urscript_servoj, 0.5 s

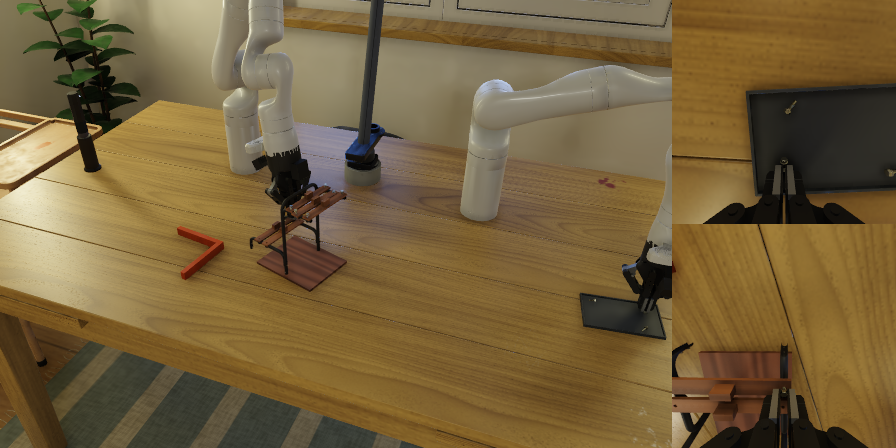R joints 58 26 22 124 -35 26 -116, 338 -51 93, 7 17 -98, -95 30 -2, 6. L joints 80 -75 99 108 78 77 -9, 309 702 28, 0 0 -100, 6 -100 0, 2. Camera 1344 449 814, -77 -30 -57, -36 93 -1
servoj([1.0201, 0.4576, 0.3904, 2.1680, -0.6092, 0.4559, -2.0219]) # right
rq_move(237) # right
servoj([1.3945, -1.3121, 1.7288, 1.8787, 1.3655, 1.3436, -0.1524]) # left
rq_move(250) # left

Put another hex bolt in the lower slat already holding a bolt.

rq_move(193) # right
servoj([1.3947, -1.3130, 1.7296, 1.8787, 1.3662, 1.3432, -0.1527]) # left
rq_move(255) # left
